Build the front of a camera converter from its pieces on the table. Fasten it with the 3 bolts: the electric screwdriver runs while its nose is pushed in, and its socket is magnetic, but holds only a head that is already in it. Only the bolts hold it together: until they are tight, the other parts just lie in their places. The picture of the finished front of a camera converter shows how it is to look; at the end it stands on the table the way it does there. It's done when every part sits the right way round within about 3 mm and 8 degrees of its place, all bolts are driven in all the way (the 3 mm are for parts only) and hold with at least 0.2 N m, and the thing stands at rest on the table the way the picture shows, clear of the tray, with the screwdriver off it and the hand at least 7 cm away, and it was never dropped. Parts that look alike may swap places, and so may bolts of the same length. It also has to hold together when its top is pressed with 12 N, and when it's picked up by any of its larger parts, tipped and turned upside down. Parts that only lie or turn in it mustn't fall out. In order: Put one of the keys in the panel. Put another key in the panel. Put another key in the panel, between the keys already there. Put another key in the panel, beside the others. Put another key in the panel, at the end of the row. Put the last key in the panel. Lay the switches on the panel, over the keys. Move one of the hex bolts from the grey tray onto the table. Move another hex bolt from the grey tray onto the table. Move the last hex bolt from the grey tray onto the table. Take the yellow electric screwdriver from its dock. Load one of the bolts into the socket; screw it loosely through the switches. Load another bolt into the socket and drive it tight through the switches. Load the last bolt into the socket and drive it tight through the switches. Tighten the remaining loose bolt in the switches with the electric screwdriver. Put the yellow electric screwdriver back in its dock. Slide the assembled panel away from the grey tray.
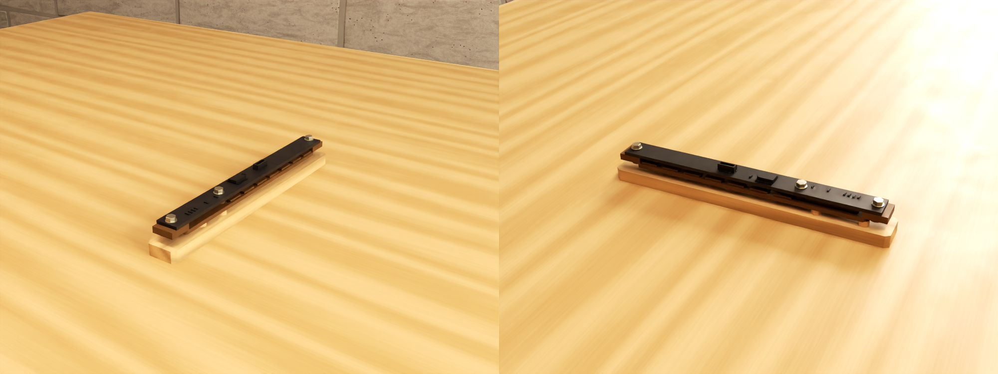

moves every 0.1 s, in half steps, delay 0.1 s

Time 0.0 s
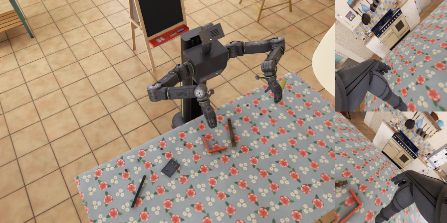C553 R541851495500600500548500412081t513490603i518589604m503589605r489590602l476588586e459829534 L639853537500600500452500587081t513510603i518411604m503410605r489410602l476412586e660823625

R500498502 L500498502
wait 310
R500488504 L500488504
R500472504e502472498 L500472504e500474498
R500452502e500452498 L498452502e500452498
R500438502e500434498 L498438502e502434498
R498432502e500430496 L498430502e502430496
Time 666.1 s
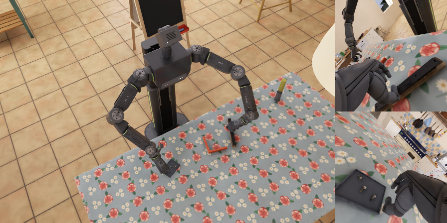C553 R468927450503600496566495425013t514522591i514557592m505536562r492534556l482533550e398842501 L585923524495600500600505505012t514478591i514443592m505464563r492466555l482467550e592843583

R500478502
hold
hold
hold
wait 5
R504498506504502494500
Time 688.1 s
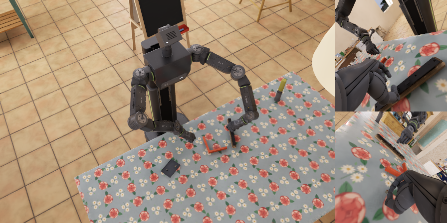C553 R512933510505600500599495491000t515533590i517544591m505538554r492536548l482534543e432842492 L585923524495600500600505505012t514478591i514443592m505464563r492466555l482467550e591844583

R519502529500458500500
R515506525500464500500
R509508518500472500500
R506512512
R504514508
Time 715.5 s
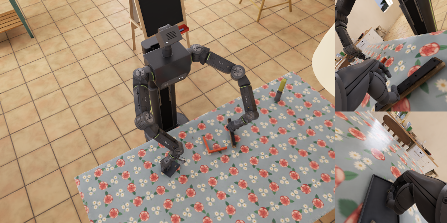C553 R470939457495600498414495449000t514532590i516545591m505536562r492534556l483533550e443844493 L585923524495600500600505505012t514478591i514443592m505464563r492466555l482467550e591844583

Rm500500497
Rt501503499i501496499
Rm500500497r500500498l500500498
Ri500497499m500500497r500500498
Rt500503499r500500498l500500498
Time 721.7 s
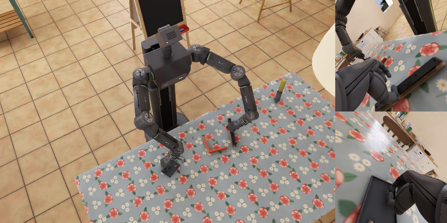C553 R470936457495600498415495448000t515532590i516544591m506538554r492535548l482534544e442841492 L585923524495600500600505505012t514478591i514443592m505464563r492466555l482467550e591844583

R513488524500468500500
R517492529500460500500
R519494533500456500500
R519496535500454500500
R519496535502454500500e502484498
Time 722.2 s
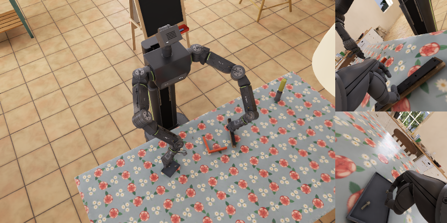C553 R473933462496600496430494429000t515532590i516543591m506538554r492535548l482534544e440836491 L585923524495600500600505505012t514478591i514443592m505464563r492466555l482467550e591843583

R519498535502456500500e496490498
R521496533500456500500e486500500 Le496502494
R521496533500456500500
R519496535500454498500e474510499
R519500535500454498500e472514499
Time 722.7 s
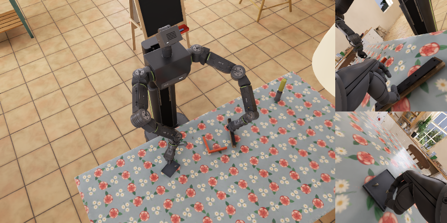C553 R478932469497600495458494409000t515532590i516543591m506538554r492535548l482534544e438834491 L585923524495600500600505505012t514478591i514443592m505464563r492466555l482467550e591843583

R519498533500454498500e466518501
R519496531500454500500e468516501
R519498533500454500500e466518503
R519498535500454498500e462526505
R519498533500456498500e456528507
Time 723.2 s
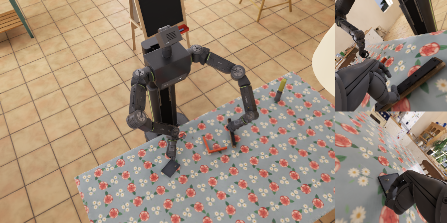C553 R483932476498600495493495400000t515532590i516543591m506538554r492535548l482534544e431838491 L585923524495600500600505505012t514478591i514443592m505464563r492466555l482467550e592844583

R519500533500456498500e456532509
R521498533500456498500e456532511
R521498535500454498500e464526509
R521498533500454498500e466522509
R519500535500454500500
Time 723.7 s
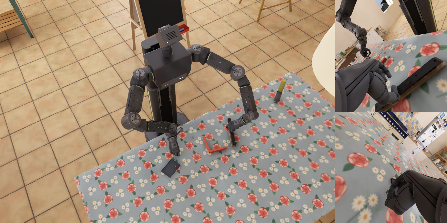C553 R487932483501600495524495403000t515532590i516543591m506538554r492535548l482534544e422844493 L585923524495600500600505505012t514478591i514443592m505464563r492466555l482467550e591844583

R517498533500454500500
R517500535500454500500e480506505
R517500535502454498500e478512507
R519502535502456498500
R519502535500456498500
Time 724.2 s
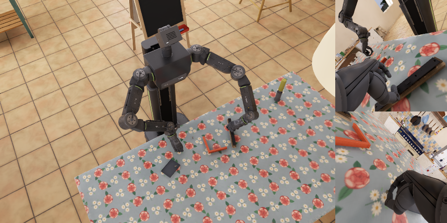C553 R492932491502600495559495420000t515532590i517543591m506538554r492535548l482534544e417846495 L585923524495600500600505505012t514478591i514443592m505464563r492466555l482467550e592844583

R521500535500454500500
R519500537500454500500
R519500535500454500500e500500500
R519502537500454498500
R519502537502454498500
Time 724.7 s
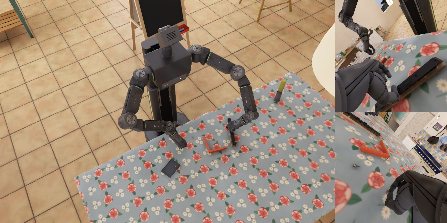C553 R497932498504600496583495445000t515532590i517543591m506538554r492535548l482534544e417846494 L585923524495600500600505505012t514478591i514443592m505464563r492466555l482467550e592844583

R521500537502454498500
R521500535502456500500
R521502535500456500500
R519502535500456500500
R519502535500454500500
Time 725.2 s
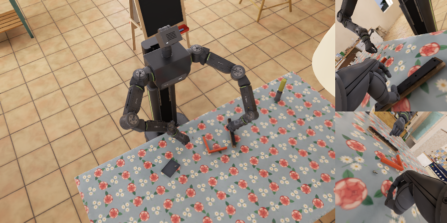C553 R502933506505600499597495477000t515532590i517543591m506538554r492535548l482534544e420844493 L585923524495600500600505505012t514478591i514443592m505464563r492466555l482467550e592844583

R519502533500454500500
R519502533500456500500
R517504527500462500500
R511508520500468500500
R506510514502478500500
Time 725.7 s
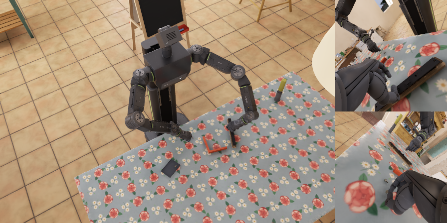C553 R506934513506600500599494511000t515532590i517543591m506538554r492535548l482534544e430840492 L585923524495600500600505505012t514478591i514443592m505464563r492466555l482467550e592844583

R504512510
R502514508500496500500
R500516506
R498516504
R498516502
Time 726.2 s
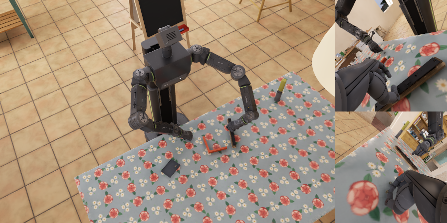C553 R508937515505600501598495520000t515532590i517543591m506538554r492535548l482534544e434841492 L585923524495600500600505505012t514478591i514443592m505464563r492466555l482467550e592844583

R498514502
hold
hold
hold
hold
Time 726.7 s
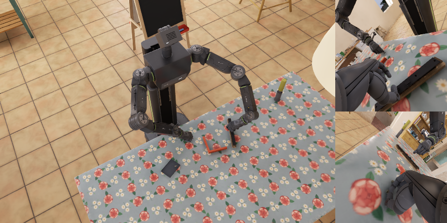C553 R508939515505600501598494520000t515532590i517543591m506538554r492535548l482534544e434843492 L585923524495600500600505505012t514478591i514443592m505464563r492466555l482467550e592844583

hold
hold
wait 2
Rt500501499i500499499
Rt500499500i500501500
hold
